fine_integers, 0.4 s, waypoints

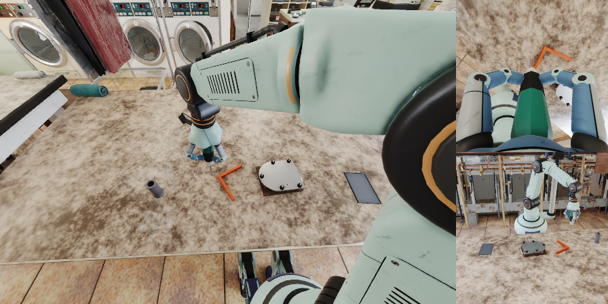R 362 258 231, -1 2 -100, 36 -93 -2, 29, tips 0 -22 132, 19 10 133, -20 12 132. Base. Camera 57 207 639, 62 -3 -79, -4 -100 0
36179,25752,23121,-30698,-5712,125,2874,0,-2245,13216,1854,1014,13259,-2026,1197,13200,0,0,0

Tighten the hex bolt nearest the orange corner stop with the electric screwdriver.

36652,18104,23212,-31323,975,122,1427,0,-463,11958,-661,-463,11144,379,-246,11199,-4,-21,0
